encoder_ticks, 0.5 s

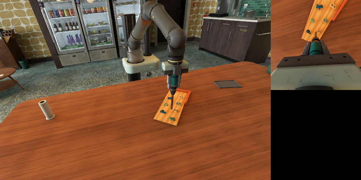R joints -10 47 -10 66 8 67 9, 693 47 176, 3 0 -100, 16 99 0, 33. Torso joints 472. Base. Camera 1218 -241 522, -84 15 -53, 22 97 -8
1939,2578,1934,2793,2135,2810,2154,33,472,0,0,2048

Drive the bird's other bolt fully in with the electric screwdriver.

1939,2579,1935,2790,2136,2813,2154,23,472,0,0,2048
